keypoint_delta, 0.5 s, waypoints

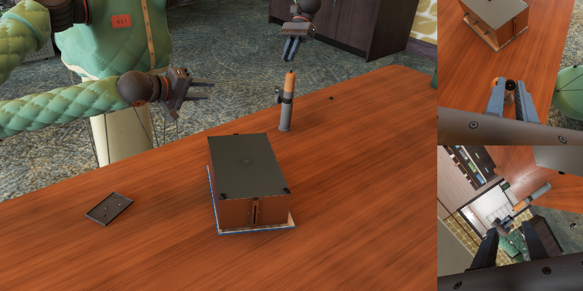R -33 499 998, 83 26 50, -38 91 15, 36. L 237 524 1292, -36 72 -59, -70 21 68, 16. Camera 791, 0 57 82, 100 0 0

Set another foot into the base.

R500503522499476501508479505 L377486401468399441472418459
